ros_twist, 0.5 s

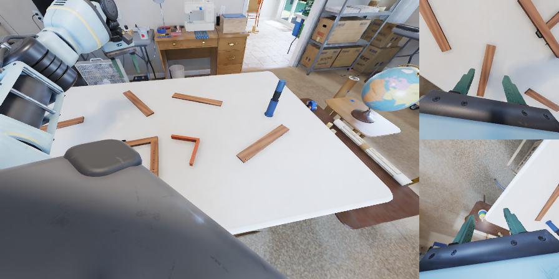R 415 -310 1049, 21 0 -98, 0 100 0, 62. L 502 687 976, 0 0 -100, -98 20 0, 62. Base. Head 35 50. Camera 194 44 1254, 53 37 -77, 57 -82 0

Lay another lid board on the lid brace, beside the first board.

right_twist: {linear: {x: 0.000, y: 0.000, z: 0.000}, angular: {x: 0.00, y: 0.00, z: 0.00}}
right_gripper: {position: 0.062}
left_twist: {linear: {x: -0.002, y: -0.001, z: -0.045}, angular: {x: 0.00, y: 0.00, z: 0.00}}
left_gripper: {position: 0.062}
cmd_vel: {linear: {x: 0.000, y: 0.000}, angular: {z: 0.000}}
head: {pan: 0.00, tilt: 0.00}
